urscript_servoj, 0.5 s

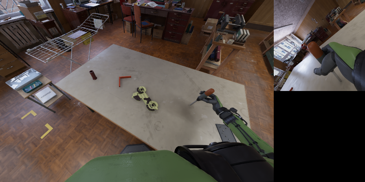R joints -17 57 62 39 142, 456 -517 918, 68 72 -17, 72 -69 -8, 38, tips 15 20 125, 24 72 126, 6 73 126, -10 42 58. Torso joints 741. Base. Head -5 54. Camera 123 -7 1487, 59 -5 -81, -9 -100 0
servoj([-0.2919, 0.9870, 1.0857, 0.6722, 2.4854])
rq_move(155)
set_thumb([0.015, 0.020, 0.125])
set_index([0.024, 0.072, 0.126])
set_middle([0.006, 0.073, 0.126])
set_ring([-0.010, 0.042, 0.058])
set_torso([0.741])
set_base([0.000, 0.000, 0.0000])
set_head([-0.0862, 0.9408])

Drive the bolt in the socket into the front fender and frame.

servoj([-0.3613, 1.0540, 1.1980, 0.5275, 2.4762])
set_thumb([0.015, 0.021, 0.124])
set_middle([0.007, 0.072, 0.126])
set_ring([-0.010, 0.042, 0.057])
set_torso([0.740])
set_base([0.000, 0.000, -0.0001])
